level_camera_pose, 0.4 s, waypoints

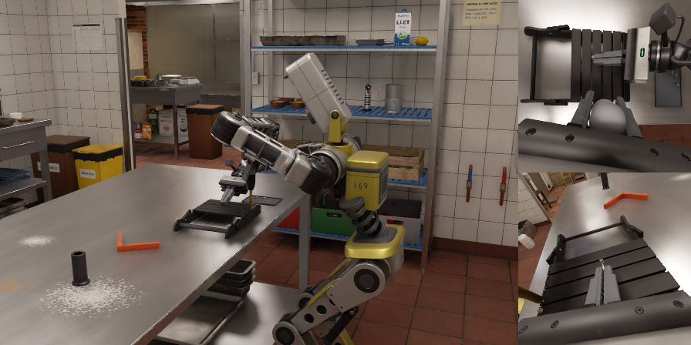R -137 593 1927, -40 47 -79, -89 0 45, 2. L -42 485 1893, -36 90 24, 55 0 83, 34. Base. Camera 653, 0 24 97, 100 1 0
R466648732460547421411500545002 L490621723464590524555500583034 B500500500

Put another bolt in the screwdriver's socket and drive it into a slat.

R466648732460547421411500545000 L490623723465590524555500583024
